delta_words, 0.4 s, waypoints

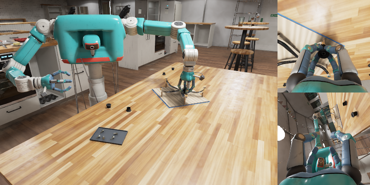R -369 324 871, 98 0 19, -18 37 91, 50, tips 0 -31 123, 32 0 123, 0 32 123, -32 0 124. L 278 420 955, 0 100 0, -3 0 -100, 15, tips 0 10 121, 12 0 122, 0 -18 122, -17 0 122. Base. Camera 512, 0 41 91, 100 0 0

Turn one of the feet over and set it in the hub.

R right 0 open 1t500500500i500500500m500501500r500500500 L right 6 down 7 near 3 close 15t501493496i489497494m505516492r513495493 B500500500
